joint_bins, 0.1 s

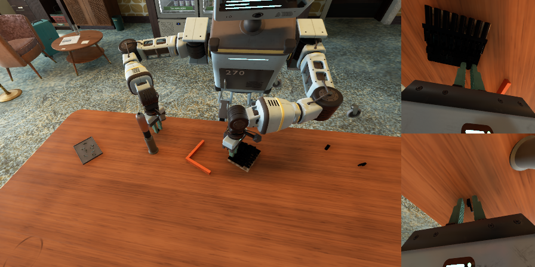R joints 96 86 -83 123 -101 76 -29, 377 -419 15, 0 1 -100, 93 -38 0, 20. L joints 111 8 -90 86 -100 88 140, 495 -27 42, 0 0 -100, 88 -47 0, 12. Torso joints 349. Base. Camera 994 -50 717, -65 -15 -74, -17 98 -5

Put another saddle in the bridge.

128 128 128 128 128 128 128 47 128 128 128 128 128 128 128 22 128 128 128 128
